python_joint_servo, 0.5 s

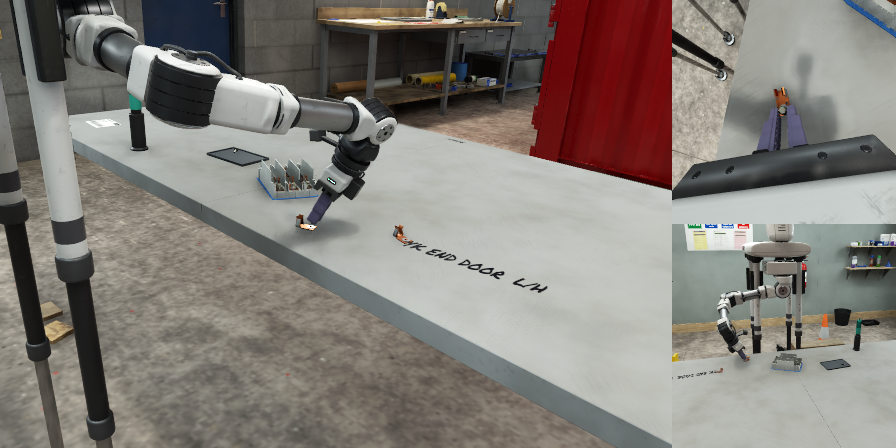R joints 98 82 -103 95 -75 92 -118, 531 -303 790, -20 42 -88, 90 43 0, 11. Torso joints 643. Base. Camera -193 -1081 1210, 65 65 -38, 72 -70 4
arm.servo_j([1.706, 1.430, -1.789, 1.660, -1.301, 1.598, -2.067])
arm.gripper.move(0.011)
torso.move(0.643)
base.move(0.000, 0.000, 0.000)

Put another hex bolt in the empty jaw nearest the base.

arm.servo_j([1.704, 1.421, -1.799, 1.655, -1.308, 1.593, -2.070])
arm.gripper.move(0.000)
